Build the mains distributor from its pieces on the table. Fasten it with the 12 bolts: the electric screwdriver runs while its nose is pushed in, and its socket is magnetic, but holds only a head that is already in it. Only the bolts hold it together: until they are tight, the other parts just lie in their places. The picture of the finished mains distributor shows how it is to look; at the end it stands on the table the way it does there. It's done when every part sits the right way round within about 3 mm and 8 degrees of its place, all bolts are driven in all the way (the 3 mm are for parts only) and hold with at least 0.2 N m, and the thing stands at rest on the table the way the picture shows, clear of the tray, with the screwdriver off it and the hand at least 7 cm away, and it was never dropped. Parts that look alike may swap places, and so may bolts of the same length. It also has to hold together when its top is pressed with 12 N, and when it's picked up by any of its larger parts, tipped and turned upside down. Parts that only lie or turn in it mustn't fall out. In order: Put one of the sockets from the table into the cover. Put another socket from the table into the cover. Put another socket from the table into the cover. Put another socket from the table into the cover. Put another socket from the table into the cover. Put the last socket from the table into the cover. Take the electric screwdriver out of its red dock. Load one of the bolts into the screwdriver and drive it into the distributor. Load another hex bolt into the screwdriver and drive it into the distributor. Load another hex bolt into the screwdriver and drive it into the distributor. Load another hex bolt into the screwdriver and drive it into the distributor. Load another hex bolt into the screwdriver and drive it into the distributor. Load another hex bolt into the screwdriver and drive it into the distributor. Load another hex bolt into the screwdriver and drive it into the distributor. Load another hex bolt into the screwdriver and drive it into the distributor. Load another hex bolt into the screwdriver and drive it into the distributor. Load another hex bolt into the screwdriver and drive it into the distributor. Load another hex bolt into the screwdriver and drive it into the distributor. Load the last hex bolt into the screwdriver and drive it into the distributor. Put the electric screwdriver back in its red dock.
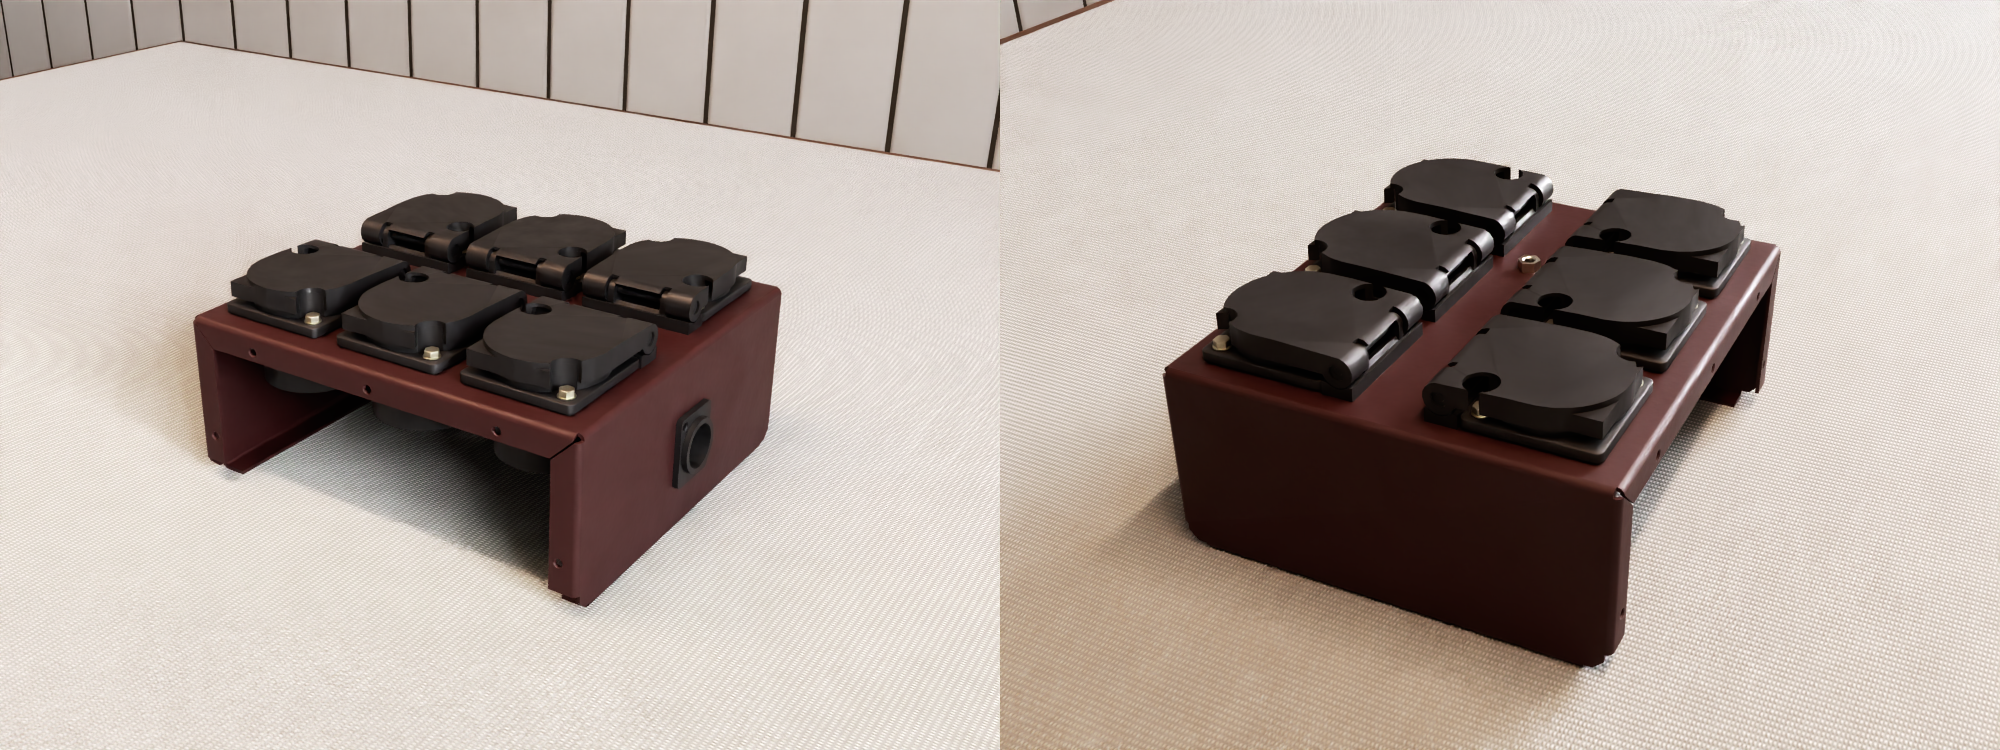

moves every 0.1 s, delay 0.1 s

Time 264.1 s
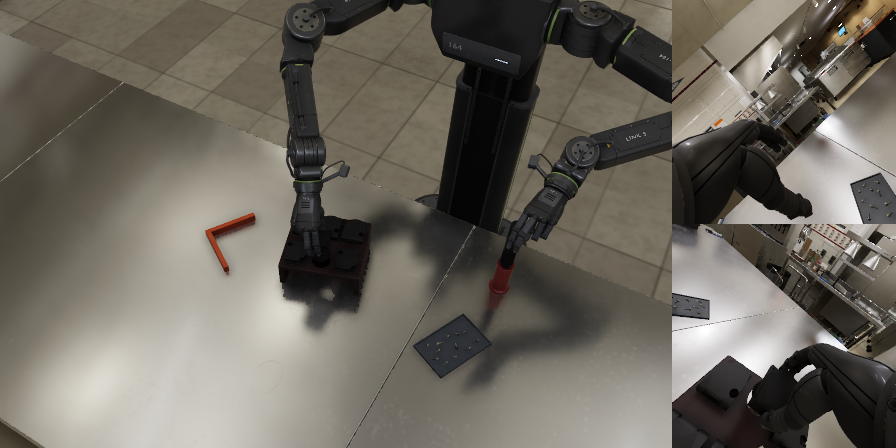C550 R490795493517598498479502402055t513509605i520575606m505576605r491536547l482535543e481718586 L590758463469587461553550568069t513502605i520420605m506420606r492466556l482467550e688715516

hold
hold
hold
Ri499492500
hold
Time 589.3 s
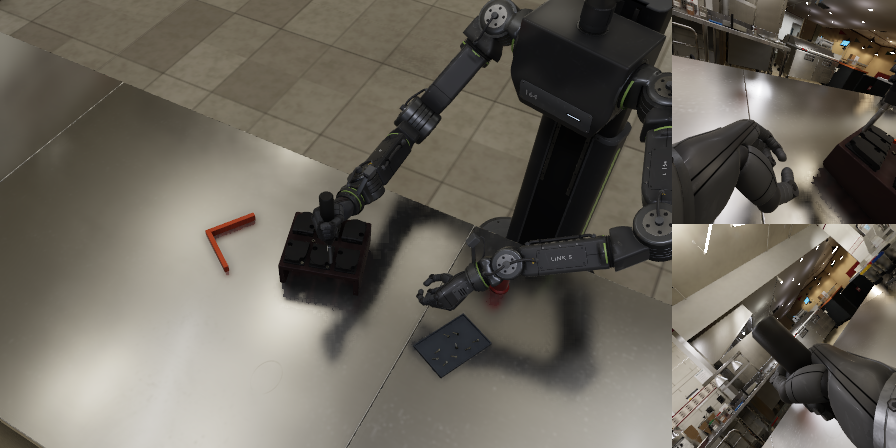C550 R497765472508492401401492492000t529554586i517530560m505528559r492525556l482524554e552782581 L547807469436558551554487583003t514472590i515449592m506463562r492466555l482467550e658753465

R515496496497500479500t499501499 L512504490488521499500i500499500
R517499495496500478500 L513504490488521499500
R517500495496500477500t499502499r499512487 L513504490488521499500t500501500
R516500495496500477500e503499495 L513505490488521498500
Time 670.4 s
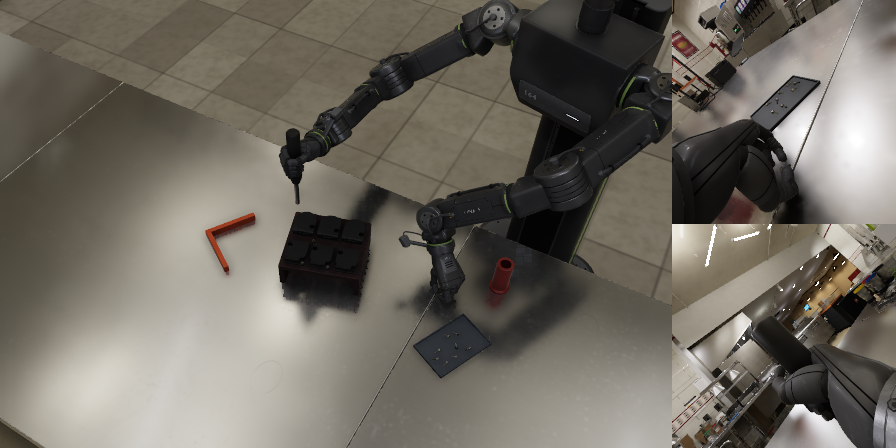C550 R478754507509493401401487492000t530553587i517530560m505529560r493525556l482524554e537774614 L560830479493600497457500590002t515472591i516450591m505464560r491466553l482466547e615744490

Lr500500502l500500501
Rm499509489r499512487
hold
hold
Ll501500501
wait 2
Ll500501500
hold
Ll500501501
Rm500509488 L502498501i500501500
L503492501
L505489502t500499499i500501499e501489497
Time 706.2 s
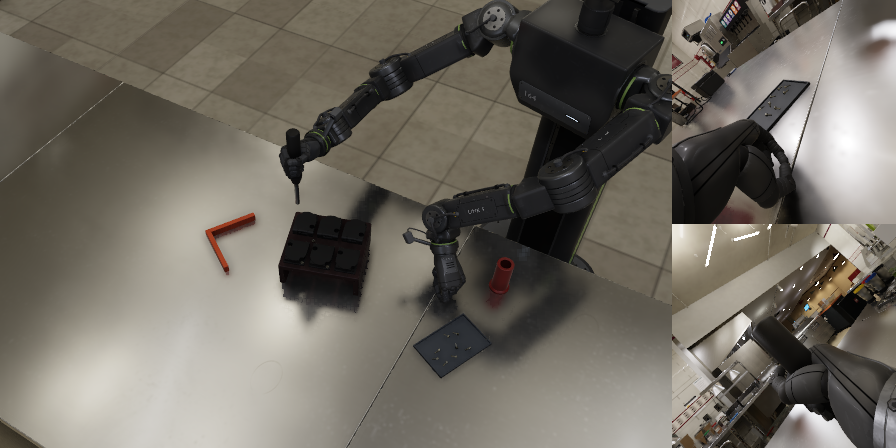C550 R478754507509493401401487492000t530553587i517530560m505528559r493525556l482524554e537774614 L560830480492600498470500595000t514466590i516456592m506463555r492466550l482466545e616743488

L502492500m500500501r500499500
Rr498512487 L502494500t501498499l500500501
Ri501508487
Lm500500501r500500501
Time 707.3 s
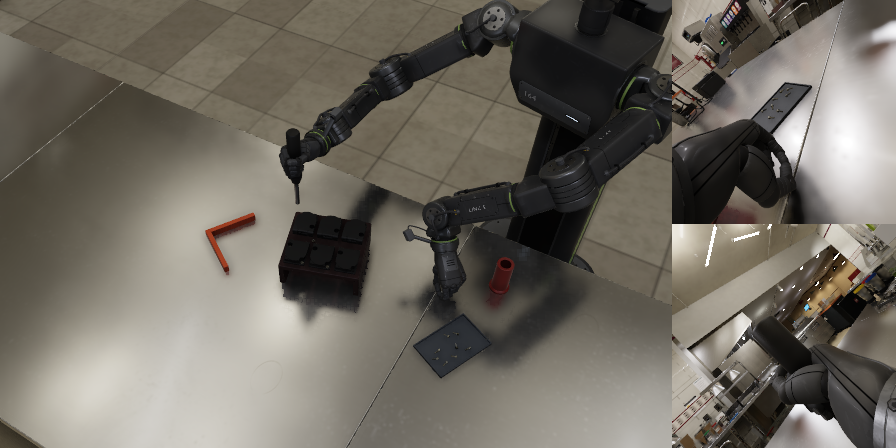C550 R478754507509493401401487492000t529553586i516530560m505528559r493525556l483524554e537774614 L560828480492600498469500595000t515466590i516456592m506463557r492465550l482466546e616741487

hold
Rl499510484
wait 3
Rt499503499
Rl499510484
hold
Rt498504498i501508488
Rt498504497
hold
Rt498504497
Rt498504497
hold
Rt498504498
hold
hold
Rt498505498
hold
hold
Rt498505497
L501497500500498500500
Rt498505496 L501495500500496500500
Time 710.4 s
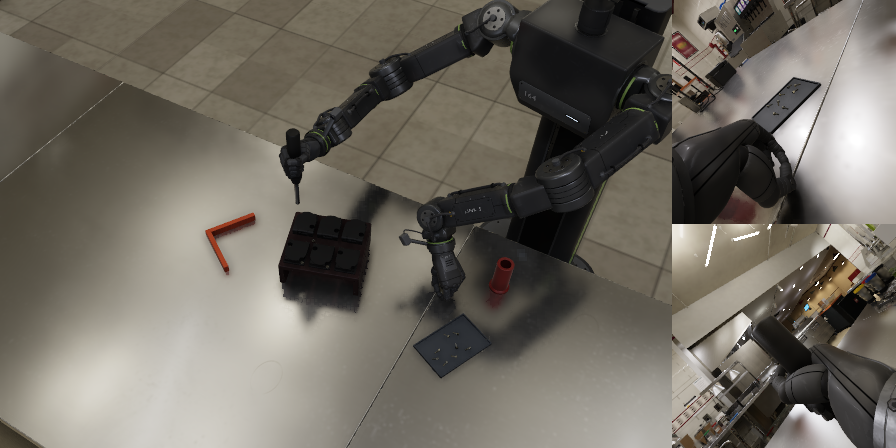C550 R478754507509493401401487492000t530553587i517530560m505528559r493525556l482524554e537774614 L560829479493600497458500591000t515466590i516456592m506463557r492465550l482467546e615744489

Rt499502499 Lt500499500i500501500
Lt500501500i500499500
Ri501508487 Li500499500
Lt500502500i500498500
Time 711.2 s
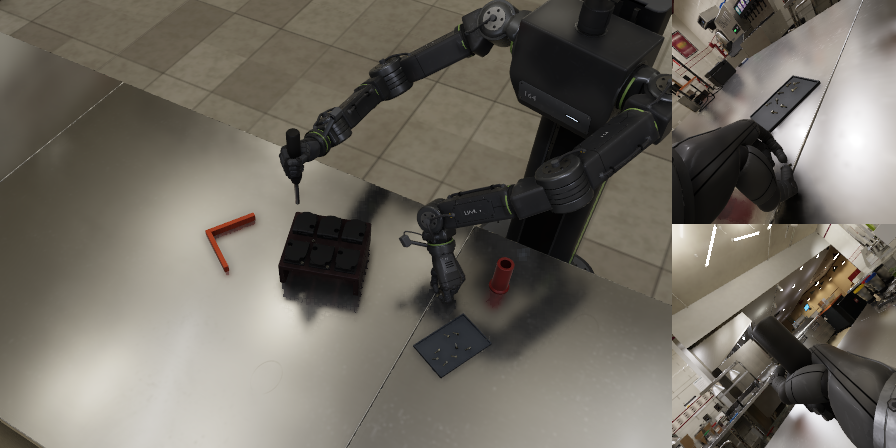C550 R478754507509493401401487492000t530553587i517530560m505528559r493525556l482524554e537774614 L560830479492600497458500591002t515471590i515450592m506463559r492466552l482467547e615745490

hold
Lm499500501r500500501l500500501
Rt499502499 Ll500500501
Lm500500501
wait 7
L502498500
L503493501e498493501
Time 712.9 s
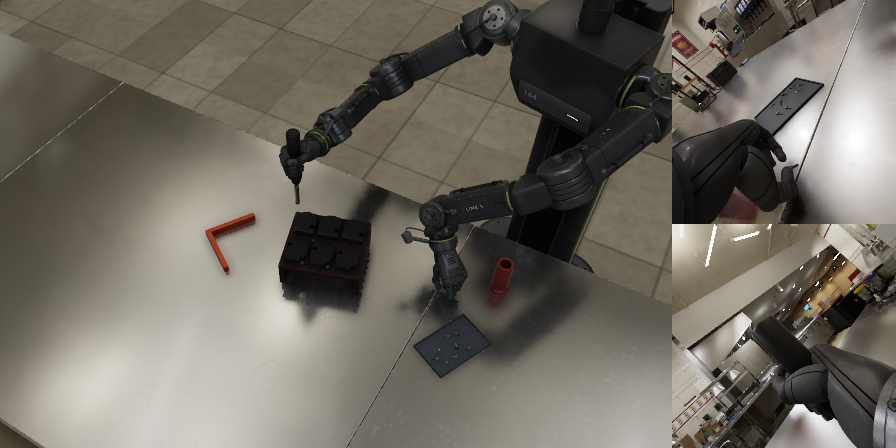C550 R478754507509493401401487492000t530553586i517530560m505528559r493525556l482524554e537774614 L561827480492600496458500591001t515471590i515450592m506464562r492466555l482468549e615741489

Lt500501500i500500501m500500501r500500501l500500501
Lt500501501i500499501
Li500499500
hold
hold
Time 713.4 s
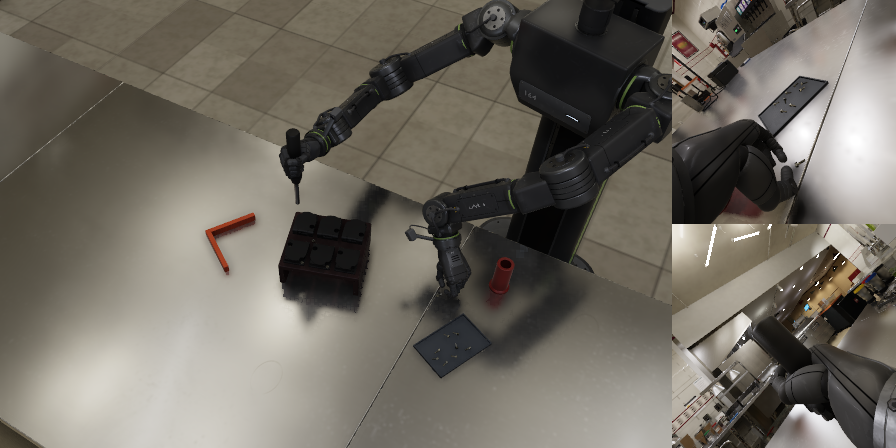C550 R478754507509493401401487492000t530553586i517530560m505528559r493525556l482524554e537774614 L563827481492600497458500591001t515470591i515450591m506464562r492466555l482467550e616739488

hold
Ri501508487
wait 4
Rt499503499
hold
Rt498503498
Rt498504498
Rt498504497
hold
Rt498504497r498512487
hold
Rt498504498
Rl499510485
Rt498505498
L499500499500501500500
Rr499512487 L496502497500503500500
Rt498505497l499510484 L493503496500505500500
L492504496500506500500e500511502
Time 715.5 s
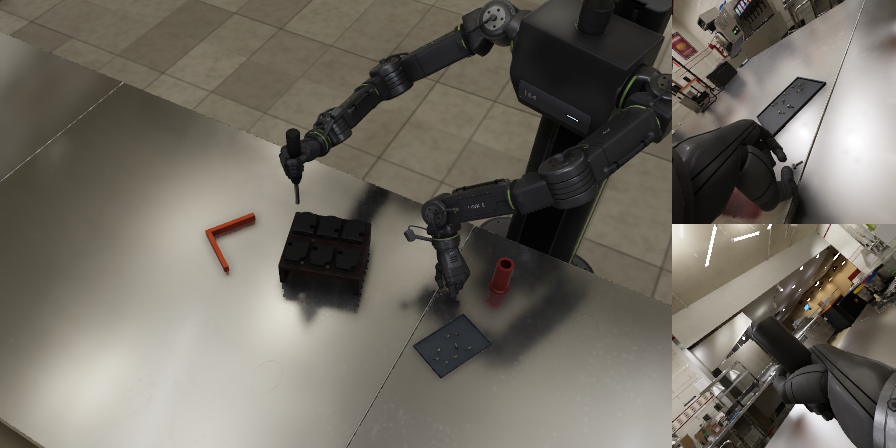C550 R478754507509493401401487492000t529554586i516530560m505528559r492525556l482524554e537774614 L562827480492600497459500591001t515470591i515450591m506464562r492466555l482467550e616740488

Rt498505496 L494506497500505500500
L497508498e502516500
L500507499
Rt498505497 L501505499
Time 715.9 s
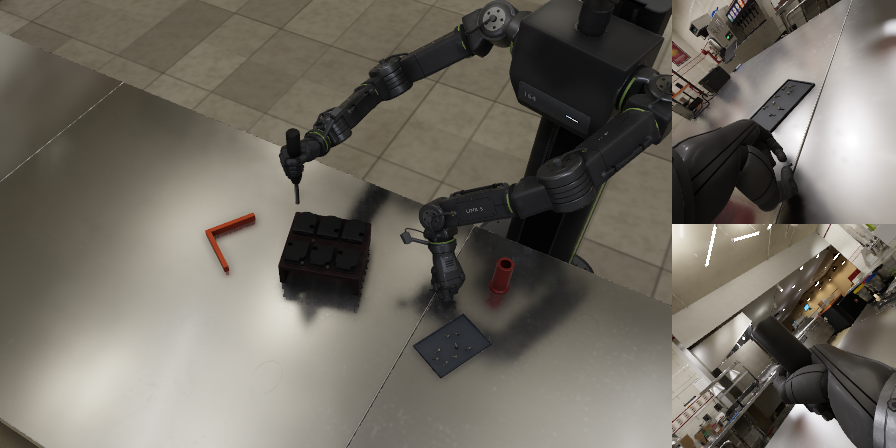C550 R478754507508493401401487492000t529555585i516530560m505528559r493525556l482524554e536774614 L559829479493600497464500593001t515470591i515450591m506464562r492466555l482467550e616743489

L501502500500500501500
hold
L502500500
L502500500
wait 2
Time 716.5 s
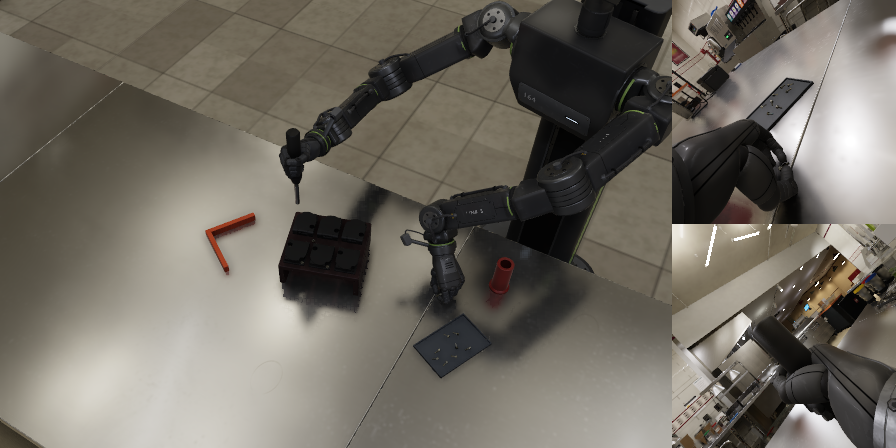C550 R478754507509493401401487492000t529555586i516530560m505528559r493525556l482524554e536775614 L559831479492600497464500593001t515470590i515450591m506464562r492466555l482467550e616745488

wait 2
Rt498506497
hold
Lt500501500
hold
Rt498506496 L502501500t499500500i500501500
Lt499496500i500504500
Lt500496500
Ri502508487 Li500504501
Rt498506495 Lt500497500i500504500
Lt500497500i500504500
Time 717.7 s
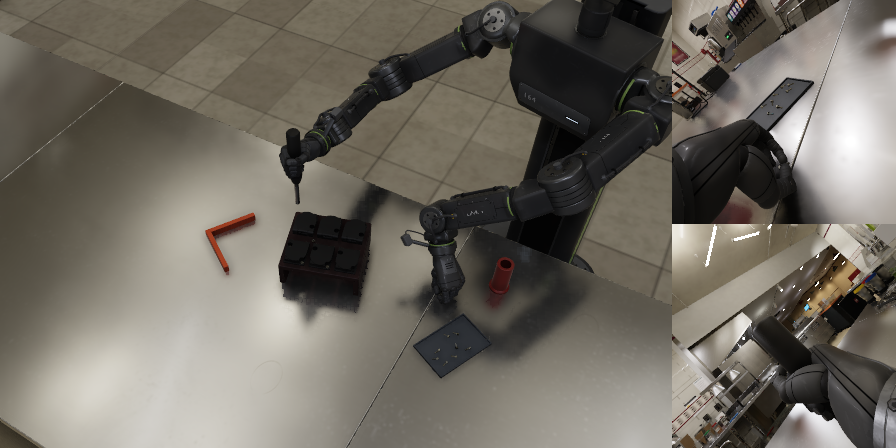C550 R478754507509493401401487492000t529555586i516530560m505528559r493525556l482524554e536775614 L559831479492600497464500593000t514467590i516454591m506464562r492466555l482467550e616745488

Rt499502499l499510483 Lt500501500i500501500
Rt499500500 Lt500499499i500502499
Lt501497498i501503498m500500498r500500498l500500498
Rt499501499 Lm500500497l501500498
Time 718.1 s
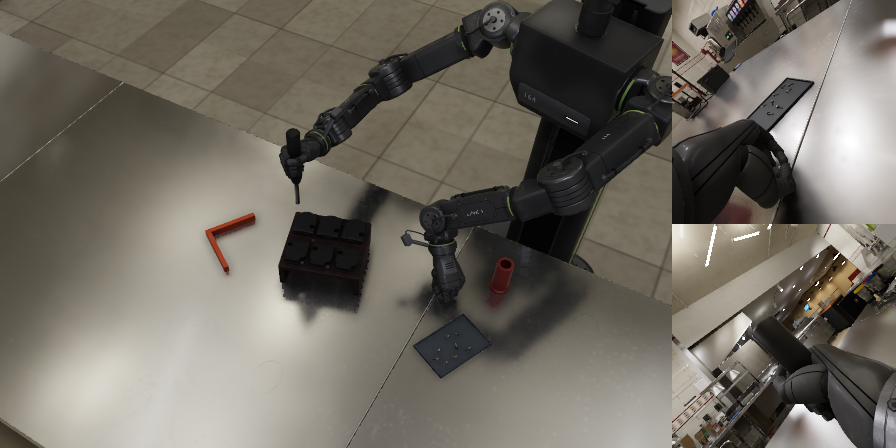C550 R478754507509493401401487492000t529554586i517530560m505528559r493525556l482524554e536775614 L559831479492600497464500593000t514467590i516455591m506464562r492466555l482467550e616745488

Lr500500497
Li500503499m500500497l501500498
L501499500r500500498
Lm500500498r500500498l500500498
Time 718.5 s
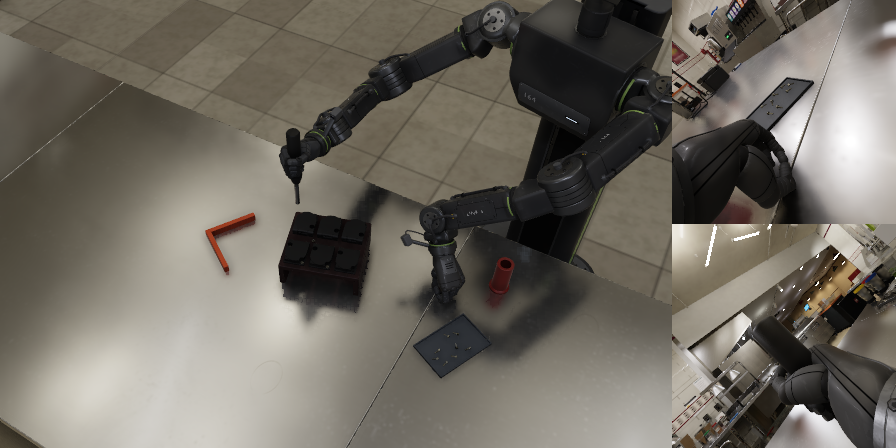C550 R478754507509493401401487492000t530553586i517530560m505528559r493525556l482524554e536775614 L559831479492600497464500593000t515466590i516455591m506464559r492466552l483467548e616745488

L502497500m500500498
L502496501t500498499r500499498l500499499
L502494501i500502499m500499499
Rl500511484 L501493500
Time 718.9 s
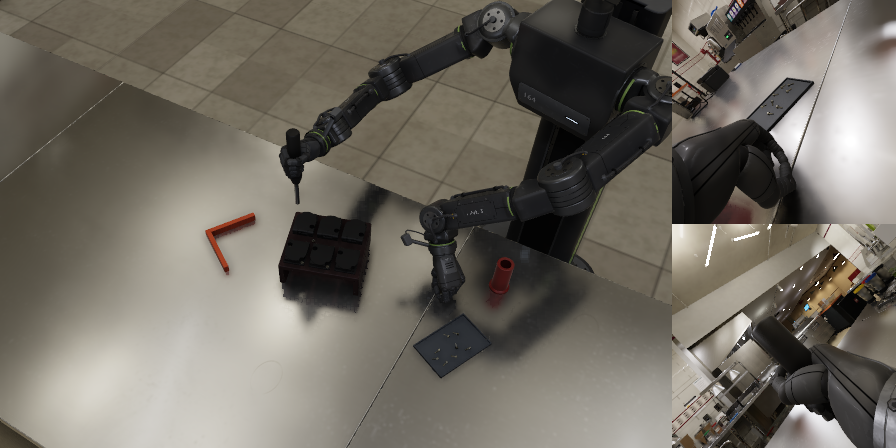C550 R478754507509493401401487492000t530553586i517530560m505528559r493525556l482524554e536775614 L559830479492600497464500593000t515466590i516455591m506463556r492466550l482467546e616745488

L501493500
Lt500499499
Lm500500501
Lr500500501
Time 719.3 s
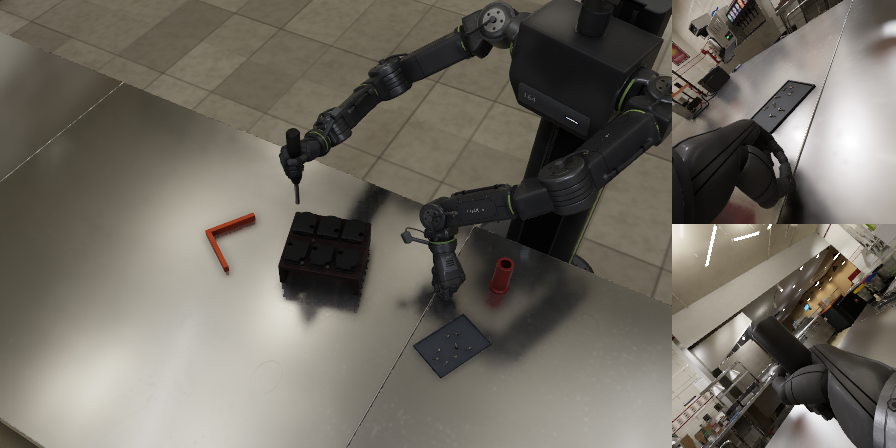C550 R478754507509493401401487492000t530553586i517530560m505528559r493525556l483524554e536775614 L559828479492600497464500593000t515466590i516455591m506463556r492465550l482466545e616743488

hold
hold
Ri501508488 Lt500498500
hold
Rl499510484
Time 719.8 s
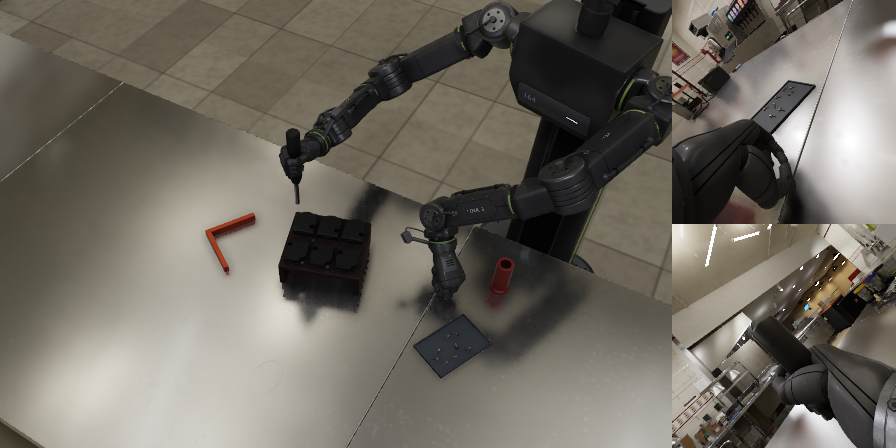C550 R478754507509493401401487492000t530553586i517530560m505528559r493525556l483524554e536775614 L559828479492600497464500593000t515467590i516456591m506463557r492466550l482466545e616743487

hold
hold
Ll500500501
Rl499510484
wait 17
Ri500508487
hold
L502497500500498500500
Rt499502499 L502495500500496500500e496495504
Rt499503499 L502497500500494500500
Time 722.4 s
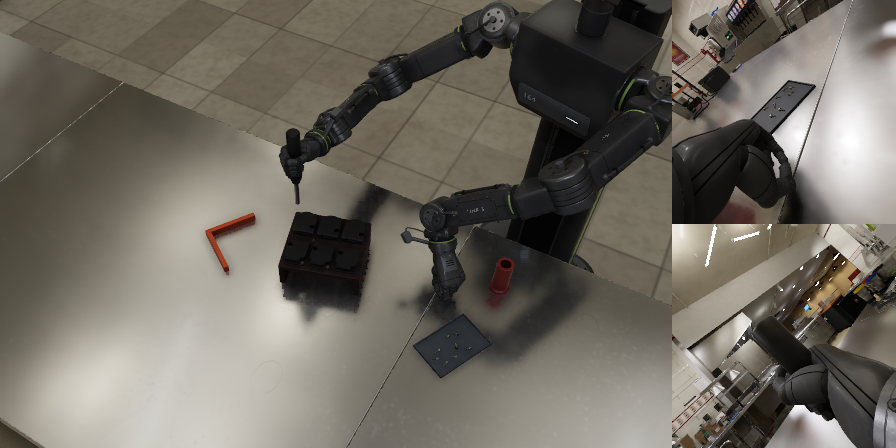C550 R478754507509493401401487492000t529553586i516530560m505528559r493525556l482524554e536775614 L559828479492600497464500593000t515466590i516455591m506463557r492465551l482466546e616743487

Ri501508487 L502501501500494500500
L502505501
Rt499503499 L502508501
L502506500
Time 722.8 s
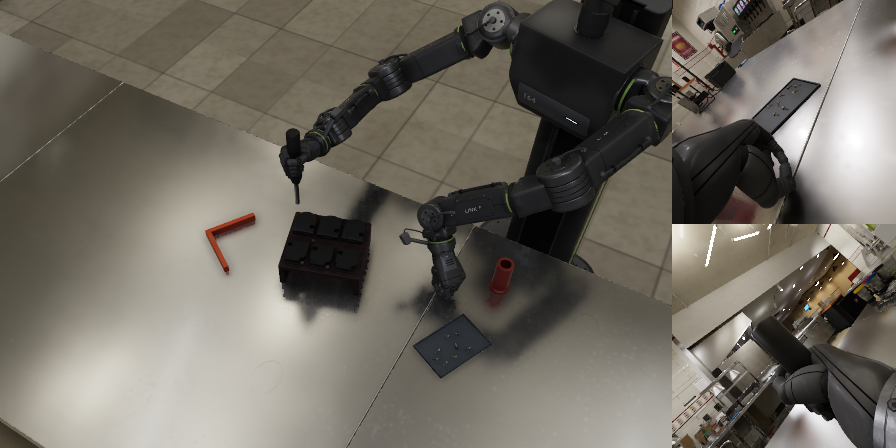C550 R478754507509493401401487492000t529553586i516530560m505528559r493525556l482524554e536775614 L560828480492600497458500591000t515466590i516455591m506463557r492465551l482466546e615743489

Rt499504498 Lt500499499i500501499
Ri502508487 Lt500499500i500501500
Lt500501500i500499500
Rt498505497 Lt500502500
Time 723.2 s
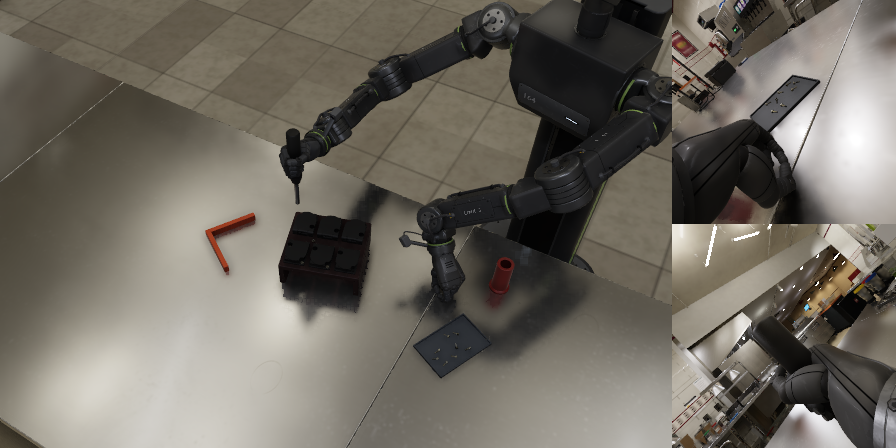C550 R478754507509493401401487492000t530554587i516530560m505528559r493525556l482524554e536775614 L560830479492600497458500591000t515466590i516455591m506463557r492465551l482466546e615744489

Rt499503498 Lt500503500i500498500
Rt499502499 Lt500504500i499495500m500500502r500500502l500500501
Rt499501499 Lt500504500i499495500m500501504l500501502
Lm500500502r500500503l500501502
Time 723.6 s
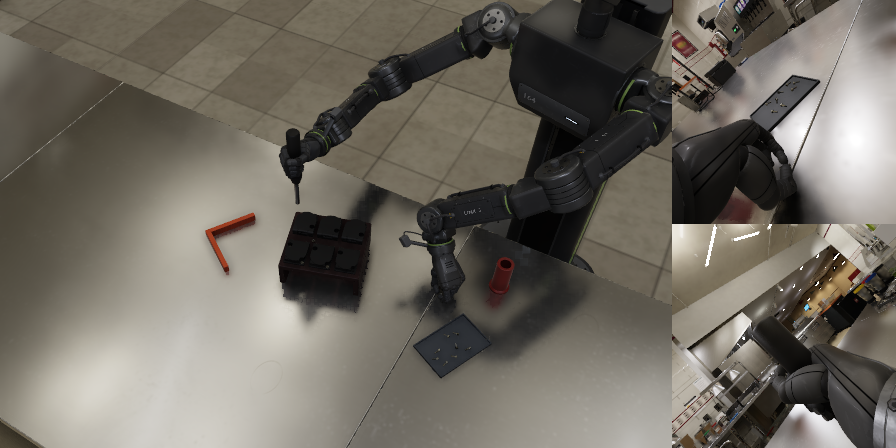C550 R478754507509493401401487492000t530554586i517530560m505528559r493525556l482524554e536775614 L560830479492600497458500591000t515469590i516453591m506463557r492466551l482466546e615745489

Lm500500502l500501502
Lm499500502
Lr500501502l500500501
hold
Lm500500501l500500501
hold
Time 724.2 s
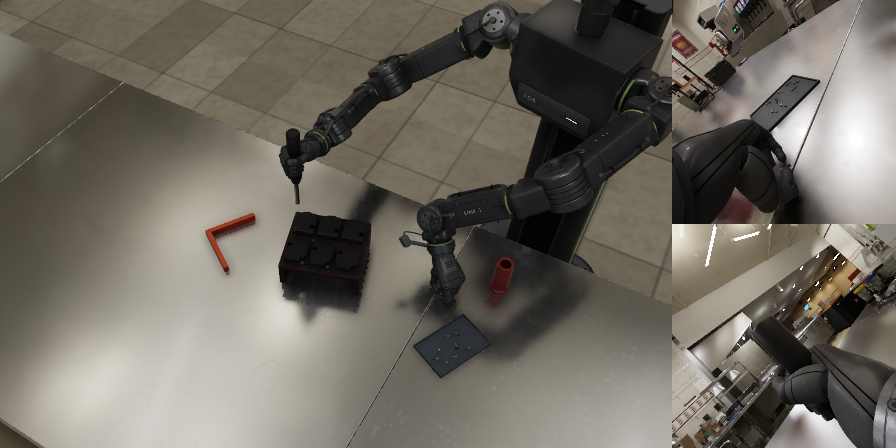C550 R478754507509493401401487492000t530553586i517530560m505528559r493525556l482524554e536775614 L560830479492600497458500591003t514472590i515449592m505463562r492467556l482468550e615744489

hold
Ri501508488
hold
hold
hold
Rt499503499
hold
hold
Rt498503498
Rt498504498
Rt498504497
Rt498503498
Rt499503498
hold
Rt499502499
hold
hold
hold
Rt498503499
hold
hold
Rt499502499
hold
hold
hold
Ri501508487
hold
hold
hold
Rt499503498
hold
hold
hold
Rt499504498
hold
Rt498504497
hold
Rt498504497
hold
Rt498504498
hold
hold
hold
hold
Rt498505497
hold
hold
hold
hold
hold
hold
hold
Ri502507487
Rt498505497
Rt498504498
Rt499502499
Rt500501500
hold
hold
Rt499502499
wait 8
Ri501508488
hold
Rr499512486
hold
hold
Rt498503498
hold
hold
Rt499502499
hold
hold
hold
Rr498512487
hold
hold
Ri501508487
hold
hold
Rr499512487
hold
Rt498503499
Rt498503498
hold
Rt498504498l499510483
hold
Rt498504498
Rt499503498
hold
Rt499504498
Ri501508488
hold
Rt498504497
hold
hold
Rt498504497
hold
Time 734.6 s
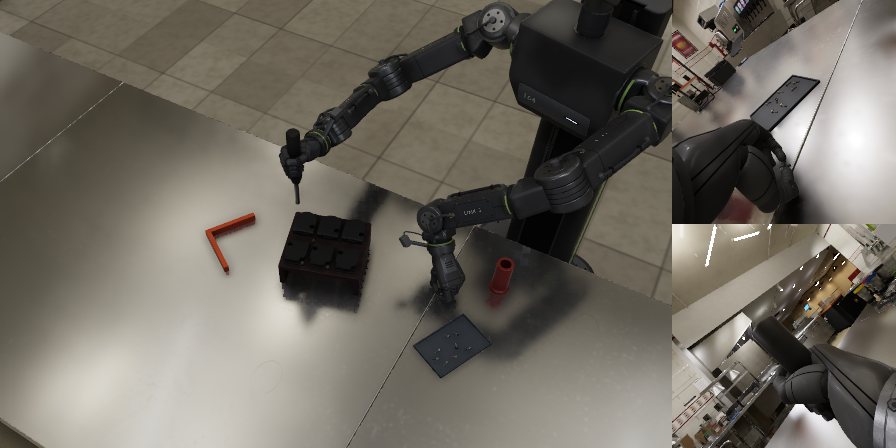C550 R478754507509493401401487492000t529554586i516530560m505528559r493525556l482524554e536775614 L560830479492600497458500591003t514472590i515449592m505463562r492467556l482468550e615744489

Rt498504498
hold
Rl500511484
Rt498505498
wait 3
Rt498505496
hold
Ri502507487l499510484
hold
hold
Rt499502499
Rt500501500l499510484
Rt500501500
hold
hold
L501498500
L501493500500501500500
Ri501508487 L501488500501504500500
L502487500503509499500
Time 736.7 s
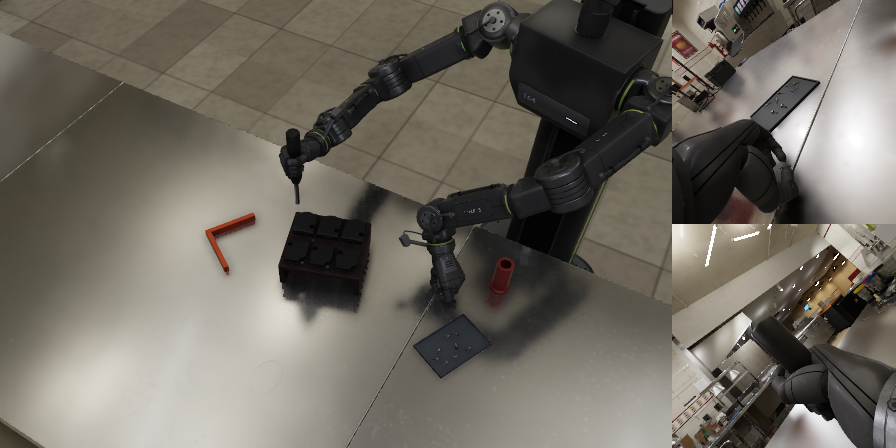C550 R478754507509493401401487492000t530553587i517530560m505528559r493525556l482524554e536775614 L560829479492600497458500591003t514472590i515449592m505463562r492467556l482468550e615744489

L501490499505515499500
Rr498512487 L501494498506519498500e508488489
Rt498502498 L501495498507522498500
Rt498503498 L501496498508523498500
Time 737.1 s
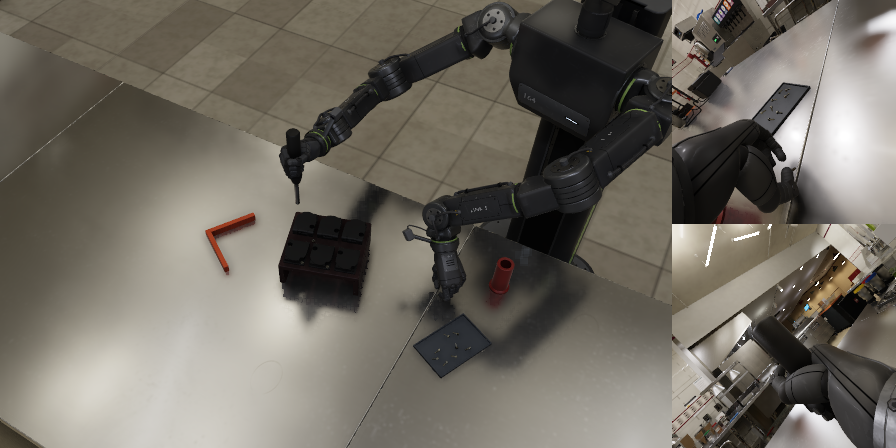C550 R478754507509493401401487492000t530553587i517530560m505528559r492525556l482524554e536775614 L559826479494600503474495596003t514472590i515449592m505463562r492467556l482468550e617740486

L500496499508524498500
L500496499508524498500
Rt499502499 L500496499507524498500e516501486
L500496498507524499500e518506485
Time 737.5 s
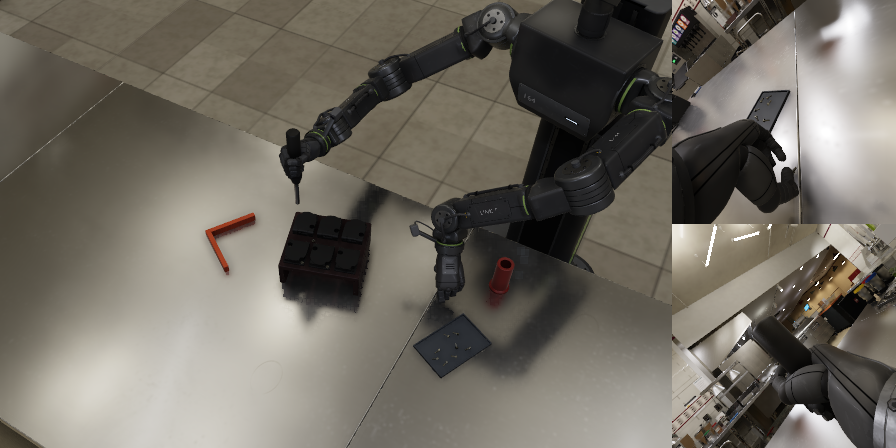C550 R478754507509493401401487492000t530553586i517530560m505528559r492525556l482524554e536775614 L559825479499599513501487599003t514472590i515449592m505463562r492467556l482468550e621737481

Rr499512487e500499498 L500497498506524499500e520511484
L501499498506525500500
L501499499505525500500
L500497499505525501500
